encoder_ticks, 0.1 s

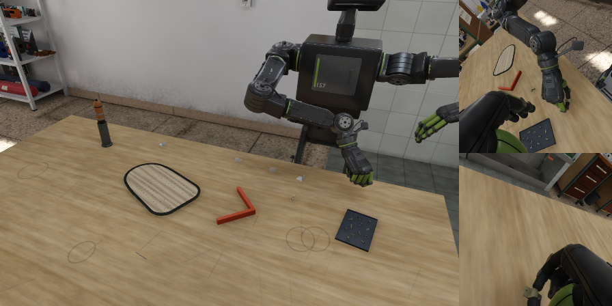R joints 81 4 -105 105 -138 57 -114, 361 153 40, 0 0 -100, 62 78 0, 2, tips 18 34 106, 19 57 108, 6 44 65, -10 42 58, -22 41 53. L joints 134 71 -125 93 -41 84 110, 402 334 281, 0 0 -100, -1 100 0, 96, tips 15 12 123, 21 -106 124, 4 -106 125, -13 -107 122, -28 -104 102. Torso joints 365. Base. Camera 1340 74 728, -78 -32 -54, -38 93 0
2965,2094,849,3237,478,2697,746,2,18,34,106,19,57,108,6,44,65,-10,42,58,-22,41,53,3577,2850,625,3108,1579,3004,3295,96,15,12,123,21,-106,124,4,-106,125,-13,-107,122,-28,-104,102,365,0,0,2048

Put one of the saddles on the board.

2976,2173,851,3281,472,2710,771,0,18,37,105,19,53,106,6,44,65,-10,41,59,-21,40,53,3577,2849,625,3108,1579,3003,3296,96,15,12,123,21,-106,124,4,-106,125,-13,-107,122,-28,-104,102,365,0,0,2048
